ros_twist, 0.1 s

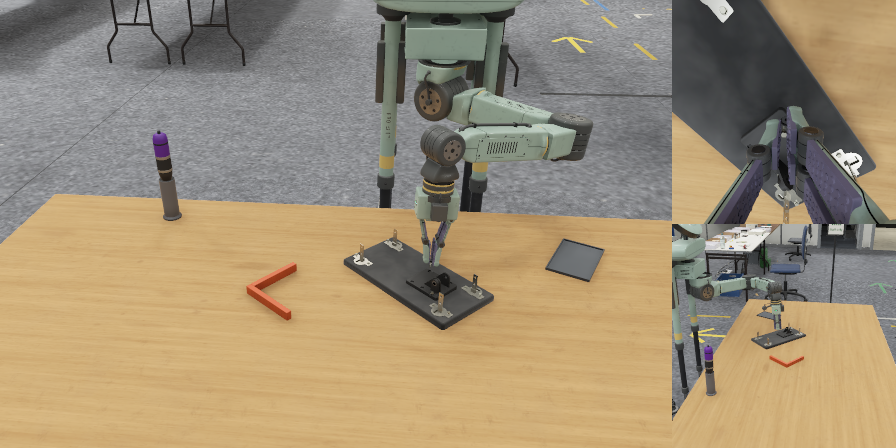R 691 -28 62, 8 -3 -100, -10 99 -4, 5. Base. Camera 1839 -107 788, -86 -9 -50, -10 99 -1

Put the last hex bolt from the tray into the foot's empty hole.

twist: {linear: {x: 0.002, y: -0.005, z: -0.012}, angular: {x: 0.18, y: 0.02, z: 0.00}}
gripper: {position: 0.000}
cmd_vel: {linear: {x: 0.000, y: 0.000}, angular: {z: 0.00}}
